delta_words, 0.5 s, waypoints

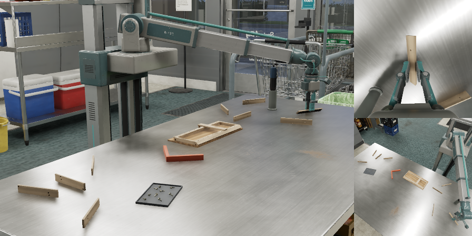R 632 550 2320, 0 100 0, 38 0 -92, 17. Base. Camera 578, 0 25 97, 100 1 0

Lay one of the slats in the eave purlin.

R right 1 down 3 near 1 tipaway 0 open 21
